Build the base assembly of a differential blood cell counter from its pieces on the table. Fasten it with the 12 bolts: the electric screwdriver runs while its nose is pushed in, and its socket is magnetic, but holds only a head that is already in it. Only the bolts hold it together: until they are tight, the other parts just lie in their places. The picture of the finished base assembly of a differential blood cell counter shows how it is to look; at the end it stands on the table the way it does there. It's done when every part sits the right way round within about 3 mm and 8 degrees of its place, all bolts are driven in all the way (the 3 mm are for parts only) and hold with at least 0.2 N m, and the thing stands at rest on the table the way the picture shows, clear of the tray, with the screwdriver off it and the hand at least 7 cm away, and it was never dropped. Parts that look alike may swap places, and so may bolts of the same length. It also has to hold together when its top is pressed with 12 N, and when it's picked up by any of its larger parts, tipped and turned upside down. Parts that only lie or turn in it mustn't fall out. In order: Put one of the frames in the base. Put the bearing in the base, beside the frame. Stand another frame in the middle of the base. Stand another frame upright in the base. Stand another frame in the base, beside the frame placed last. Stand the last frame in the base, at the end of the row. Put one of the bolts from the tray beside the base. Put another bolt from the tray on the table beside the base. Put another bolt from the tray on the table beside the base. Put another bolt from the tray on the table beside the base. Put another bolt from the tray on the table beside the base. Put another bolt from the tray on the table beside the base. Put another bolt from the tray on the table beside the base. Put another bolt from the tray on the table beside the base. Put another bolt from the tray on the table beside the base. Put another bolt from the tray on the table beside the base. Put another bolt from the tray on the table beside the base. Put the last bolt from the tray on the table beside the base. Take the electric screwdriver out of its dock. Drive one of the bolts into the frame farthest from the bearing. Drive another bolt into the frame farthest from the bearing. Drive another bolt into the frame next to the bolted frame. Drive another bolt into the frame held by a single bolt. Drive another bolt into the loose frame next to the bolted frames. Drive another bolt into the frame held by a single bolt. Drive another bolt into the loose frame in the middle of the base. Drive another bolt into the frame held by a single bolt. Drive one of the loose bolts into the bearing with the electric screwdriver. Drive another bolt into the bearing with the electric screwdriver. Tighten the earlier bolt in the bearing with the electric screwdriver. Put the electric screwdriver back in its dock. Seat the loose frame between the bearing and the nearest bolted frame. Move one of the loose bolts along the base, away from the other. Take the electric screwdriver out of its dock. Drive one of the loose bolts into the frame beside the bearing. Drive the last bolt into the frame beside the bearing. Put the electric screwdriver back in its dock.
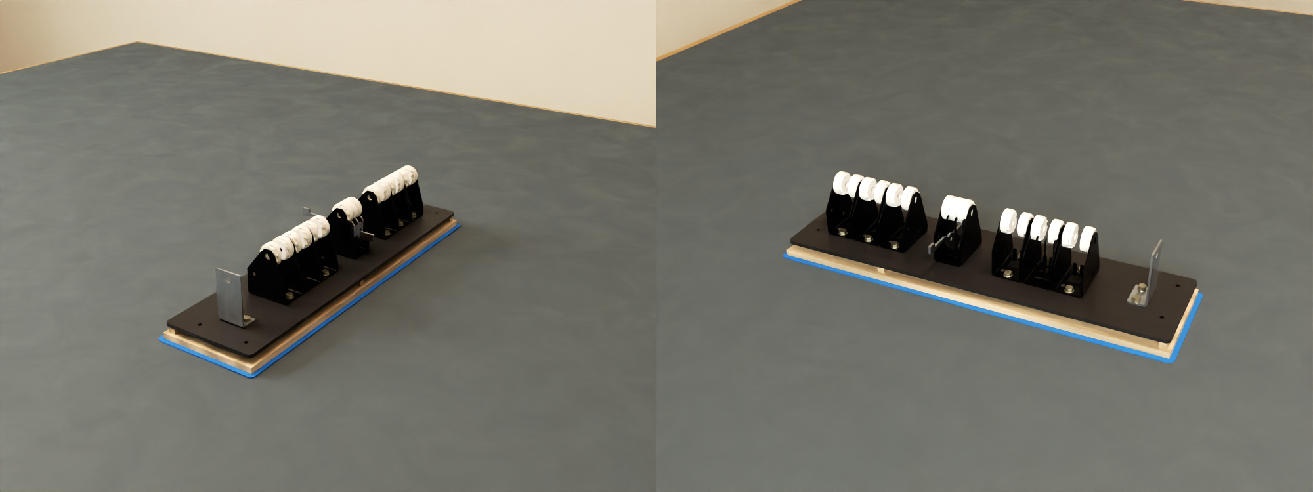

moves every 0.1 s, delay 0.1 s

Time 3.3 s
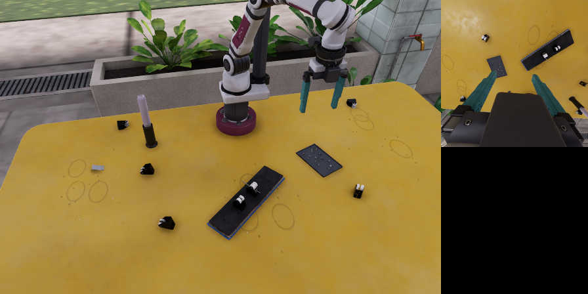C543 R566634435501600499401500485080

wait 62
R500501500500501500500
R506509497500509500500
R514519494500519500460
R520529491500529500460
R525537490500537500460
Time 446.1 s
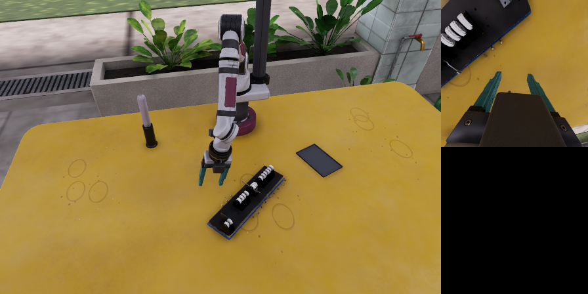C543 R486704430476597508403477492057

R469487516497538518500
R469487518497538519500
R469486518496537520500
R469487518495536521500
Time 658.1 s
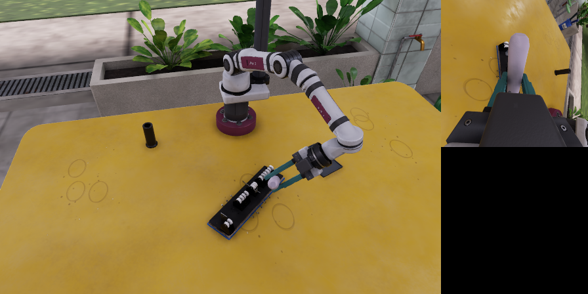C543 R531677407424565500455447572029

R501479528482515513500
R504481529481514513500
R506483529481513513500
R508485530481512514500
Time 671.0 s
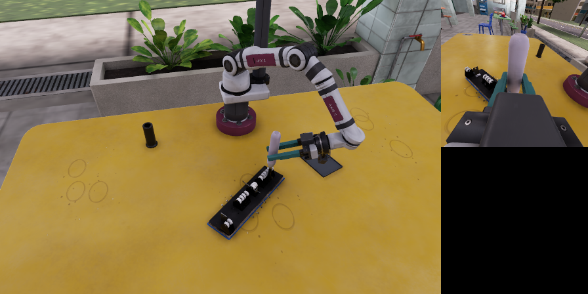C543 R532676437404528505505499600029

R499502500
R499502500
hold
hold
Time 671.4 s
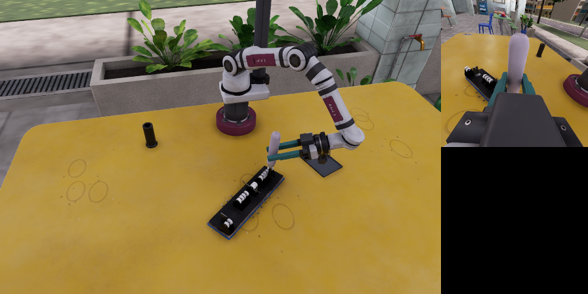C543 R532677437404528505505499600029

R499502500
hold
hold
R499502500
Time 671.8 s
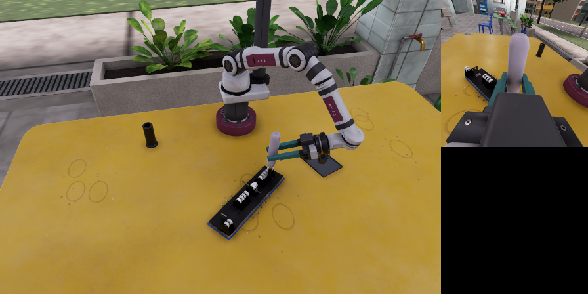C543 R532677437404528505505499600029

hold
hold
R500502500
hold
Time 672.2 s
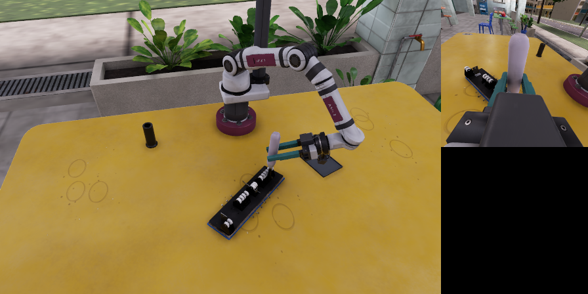C543 R532677437404528505505499600029

R499502500
hold
hold
hold
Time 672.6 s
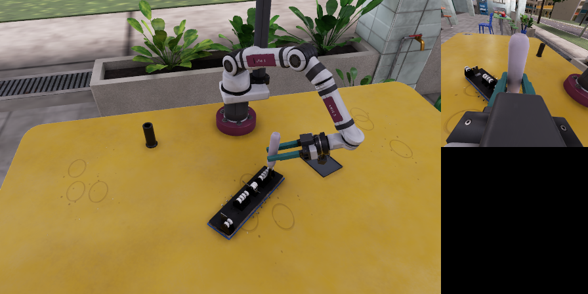C543 R532677437404528505505499600029

R499502500
hold
hold
hold
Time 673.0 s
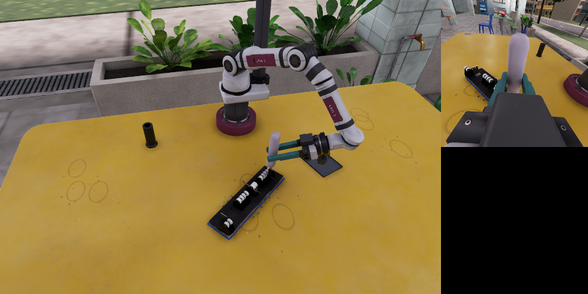C543 R532677437404528505505499600029

hold
hold
hold
R499502500
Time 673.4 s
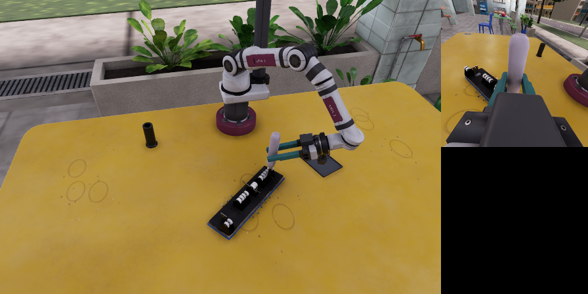C543 R532677437404528505505499600029

hold
hold
hold
hold
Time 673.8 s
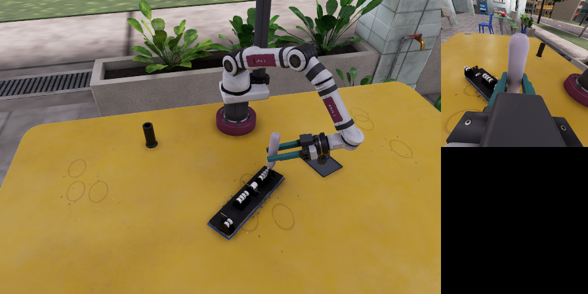C543 R532678437404528505505499600029

R499502500
hold
hold
hold
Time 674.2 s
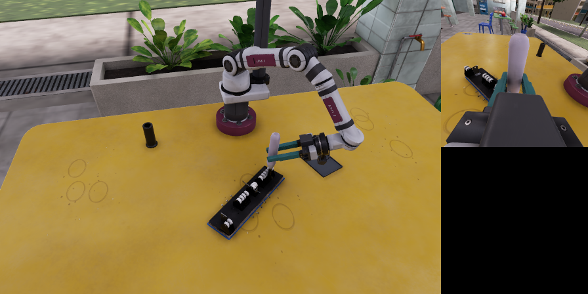C543 R532678437404528505505499600029

hold
hold
hold
hold
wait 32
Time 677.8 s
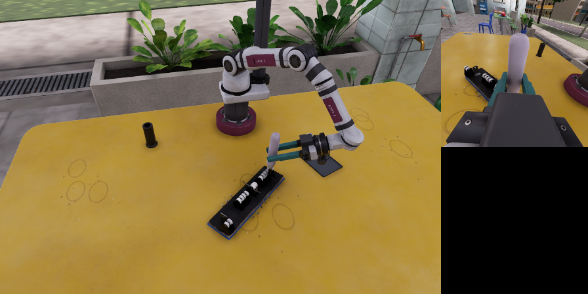C543 R532678437404528505505499600029

hold
hold
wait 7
R499501500
R500494499
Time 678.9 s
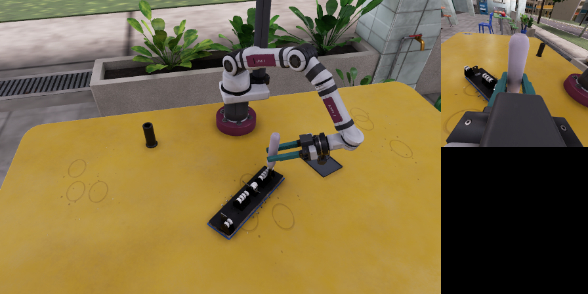C543 R532678437404528505505499600029

R501484498
R502472497499500500500
R503462497
R499464496504499498500
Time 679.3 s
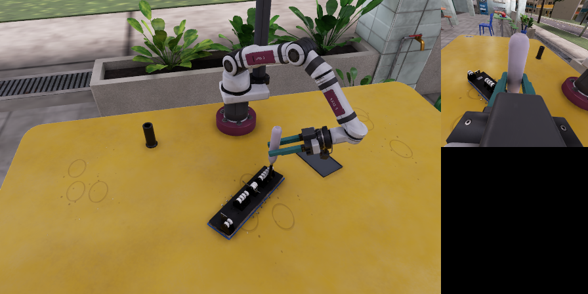C543 R533669436404529505505500600029

R493474494510497495500
R487489491515494492500
R484503488519492489500
R485512485521490487500
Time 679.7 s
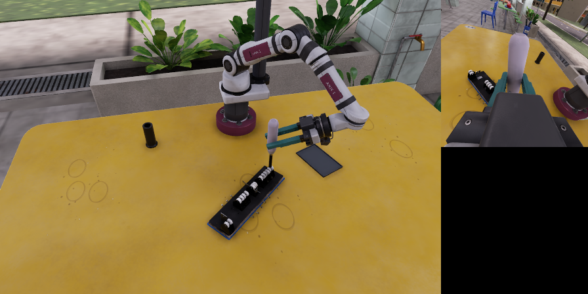C543 R528661432408540505495478597029

R488516481521489486500
R491518478520487486500
R495520477520486486500
R499521477519485486500
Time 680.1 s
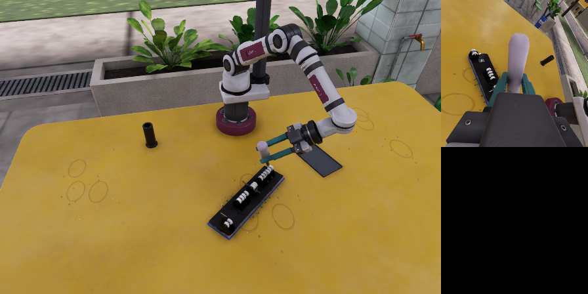C543 R524669424417555504474454585029

R502522477518484486500
R506522477518483486500
R510522477517482485500
R513522478515481485500
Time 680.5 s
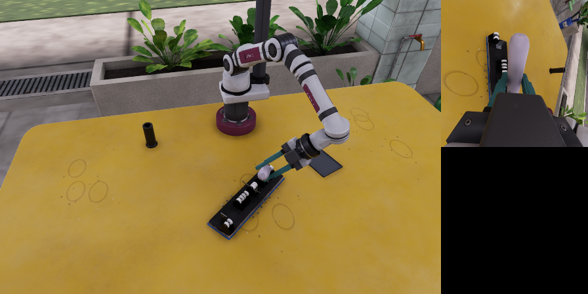C543 R526679414429570504446441560029

R516521480514480486500
R518520483514479486500
R519519485513479486500
R521518487511479485500
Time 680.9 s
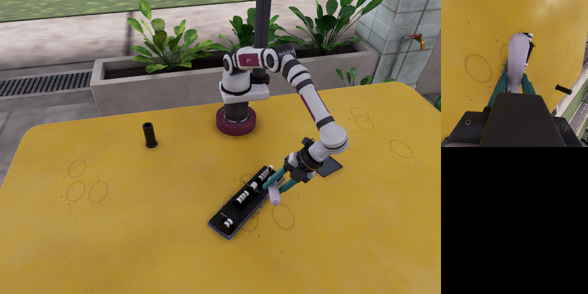C543 R534689405447585503418447522029

R524518489510478485500
R527514492510477486500
R529510495509477486500
R529506496508477486500
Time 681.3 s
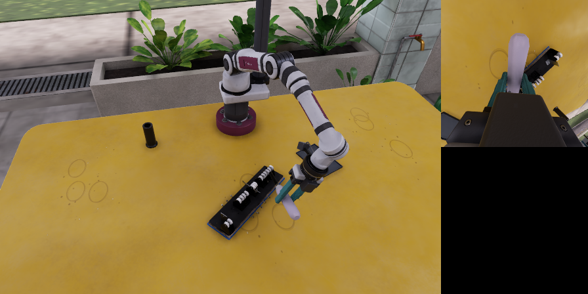C543 R544695402463593501408463489029

R530504497507476486500
R530502498505476486500
R529500498504476486500
R528497496503475486500
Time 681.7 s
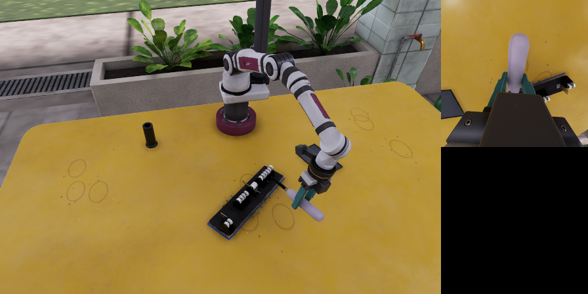C543 R557697400482598500413485453029

R527498493502476486500
R520507495501480488500
R510519500500486492500
R502522504500493495500
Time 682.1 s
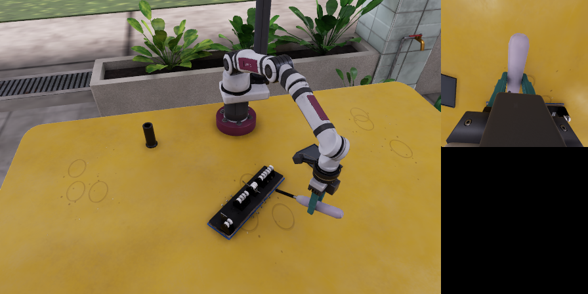C543 R567701399502600500433501426029

R499518504
R499511503
hold
hold
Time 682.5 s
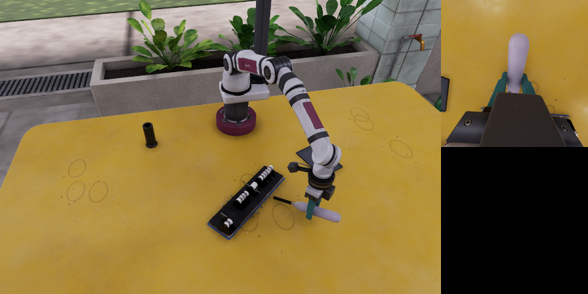C543 R567707400504600500434502425029

hold
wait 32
R499501500
R497503500
R497503500
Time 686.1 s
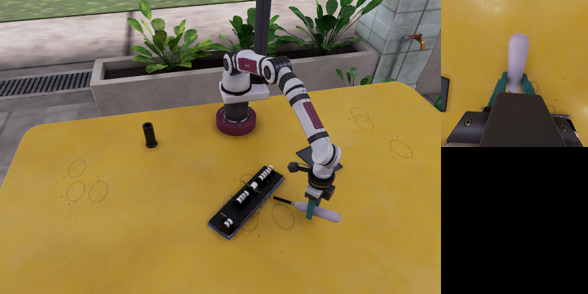C543 R567707400503600500434502425029

R498502500
R498502499
hold
hold
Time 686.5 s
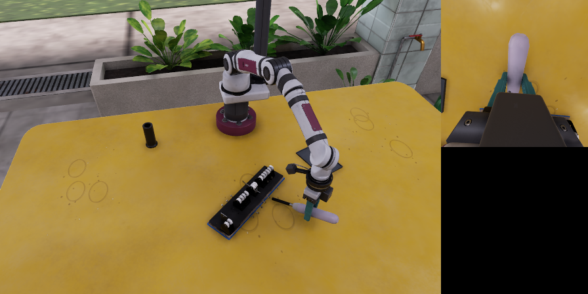C543 R565708400503600501434502425029

R499501500499499500500
hold
hold
hold
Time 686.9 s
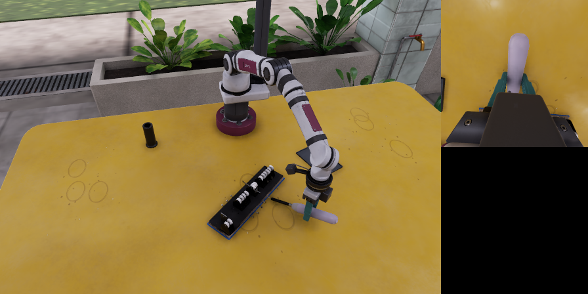C543 R565708400502600501435502424029

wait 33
R500500499
R498499501
R496499501
R497499501
hold
R499500501
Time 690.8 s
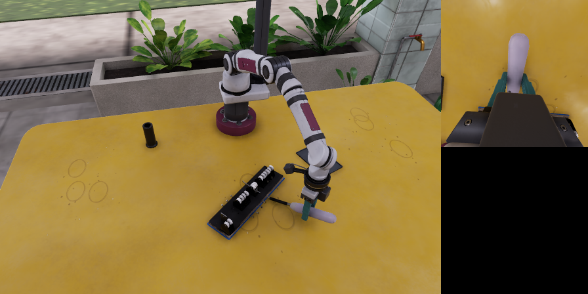C543 R564708400503600500435502424029

hold
R499500501
R499500502
R498500502
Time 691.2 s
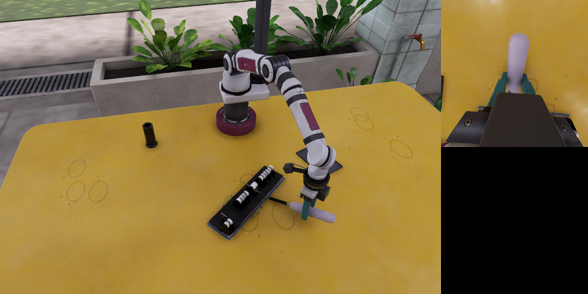C543 R564708401503600500435502424029

R498500502
hold
R498500501
R499499500
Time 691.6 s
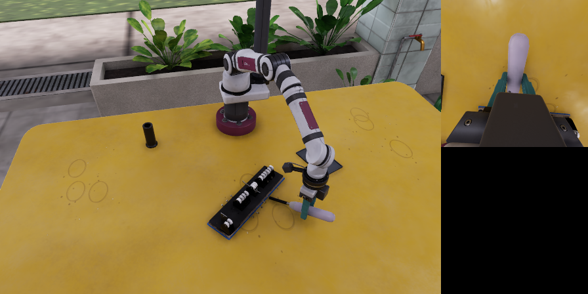C543 R563708401503600500435502424029

R501498499
R503498497
R505497495
R507496494
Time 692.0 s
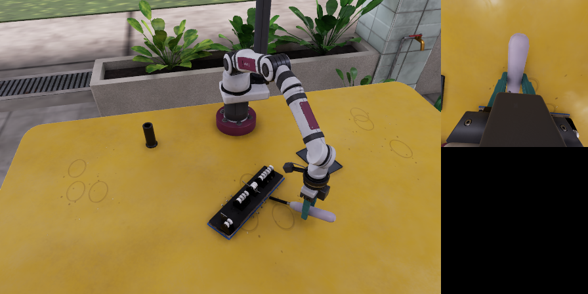C543 R564708400503600500435502424029

R507497495
hold
hold
hold
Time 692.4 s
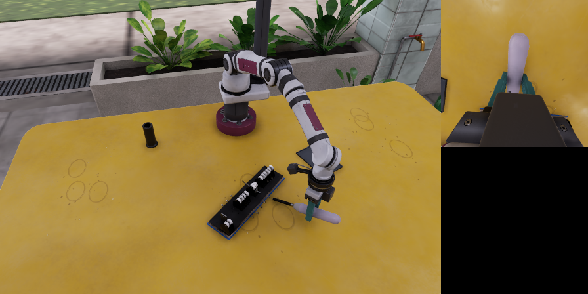C543 R566707399503600500435502424029

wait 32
R501499502500498500500
R504499508500494500500
R506499513499491500500
R506498513499491500500
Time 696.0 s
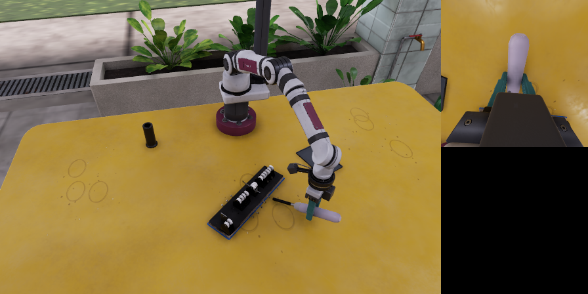C543 R567707400503600500438502421029

R505498510500493501500
R502498506500496501500
R501499502
R500499500
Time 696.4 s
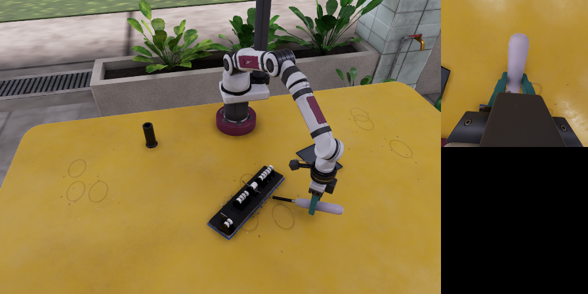C543 R569707405503600498447500415029

hold
hold
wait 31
R498502501
R497504501
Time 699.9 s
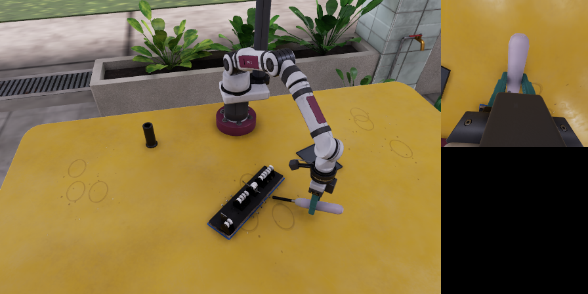C543 R569707405503600499447500415029

R497503501
R497502501
R497500501
hold
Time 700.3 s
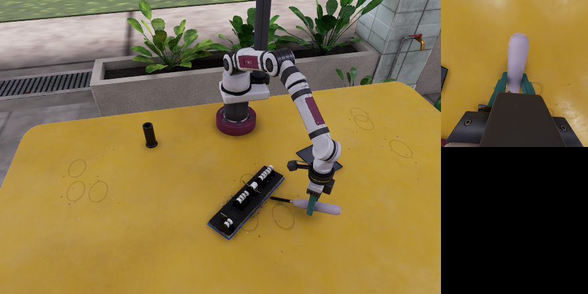C543 R567708405502600499447500415029

R499500501
R499500501
R498500501500500499500
R498500501
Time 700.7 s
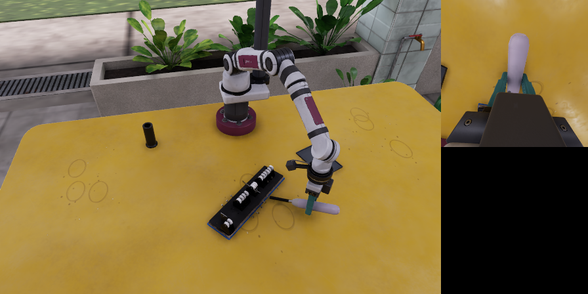C543 R567708406502600499447500415029

R499500501
R499500501
hold
R499500500
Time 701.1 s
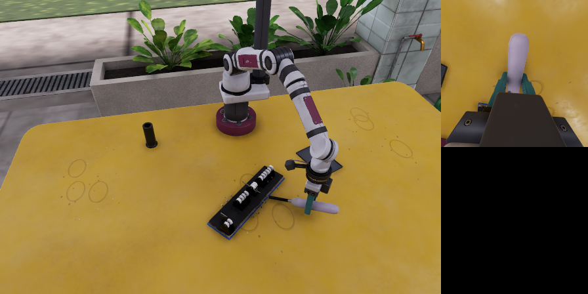C543 R566708406503600499447500415029

R500499500
R501498499
R504497498
R507496497
R508496496
